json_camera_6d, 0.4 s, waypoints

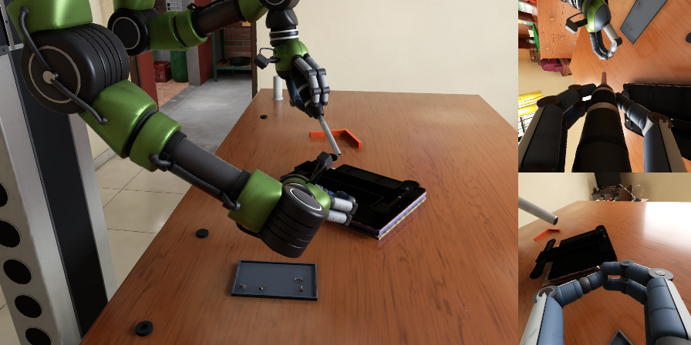R 149 50 791, 67 7 74, 64 46 -62, 0, tips 0 -5 127, 12 4 129, -12 4 129. L 109 -135 851, 40 87 -29, -31 43 85, 19, tips 0 19 145, 12 -19 145, -12 -15 145. Base. Camera 511, -2 -91 -42
{"right": {"position": [0.149, 0.050, 0.791], "rotation": [0.383, -0.886, -0.260, 0.635, 0.457, -0.623], "gripper": 0.000, "thumb": [0.000, -0.005, 0.127], "index": [0.012, 0.004, 0.129], "middle": [-0.012, 0.004, 0.129]}, "left": {"position": [0.109, -0.135, 0.851], "rotation": [-0.864, 0.244, -0.442, -0.313, 0.428, 0.848], "gripper": 0.019, "thumb": [0.000, 0.019, 0.145], "index": [0.012, -0.019, 0.145], "middle": [-0.012, -0.015, 0.145]}, "base": [0.000, 0.000, 0.000]}

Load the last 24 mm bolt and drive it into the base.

{"right": {"position": [0.154, 0.037, 0.803], "rotation": [0.338, -0.895, -0.290, 0.655, 0.445, -0.610], "gripper": 0.000, "thumb": [0.000, -0.004, 0.126], "index": [0.012, 0.003, 0.128], "middle": [-0.012, 0.002, 0.128]}, "left": {"position": [0.104, -0.103, 0.848], "rotation": [-0.864, 0.240, -0.443, -0.320, 0.418, 0.850], "gripper": 0.004, "thumb": [0.000, -0.013, 0.128], "index": [0.012, 0.007, 0.134], "middle": [-0.012, 0.006, 0.135]}, "base": [0.000, 0.000, 0.000]}
